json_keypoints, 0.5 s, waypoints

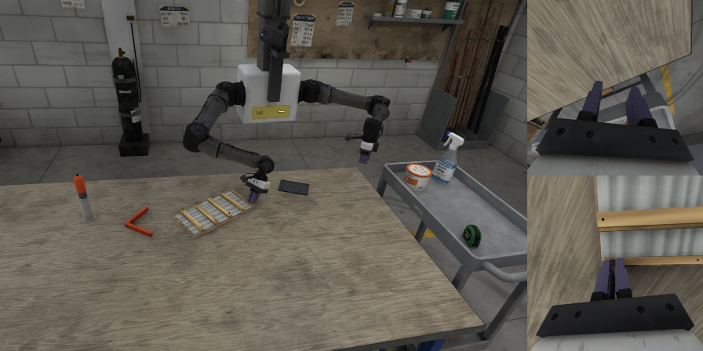R 503 -201 35, 23 -37 -90, -82 -57 2, 6. L 465 371 169, 0 0 -100, -73 68 0, 39. Base. Camera 1700 -562 969, -80 27 -54, 28 96 6
{"right": {"points": [474.9, -156.7, 142.9, 513.8, -193.5, 34.7, 492.3, -208.3, 35.1]}, "left": {"points": [464.7, 371.0, 289.0, 443.6, 391.2, 168.9, 486.8, 350.7, 169.1]}, "base": [0.0, 0.0, 0.000]}

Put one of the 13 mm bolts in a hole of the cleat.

{"right": {"points": [472.2, -153.0, 137.4, 513.0, -195.4, 32.2, 493.8, -208.6, 32.7]}, "left": {"points": [464.7, 370.9, 288.9, 443.5, 391.0, 168.8, 486.7, 350.6, 168.9]}, "base": [0.1, 0.0, 0.000]}
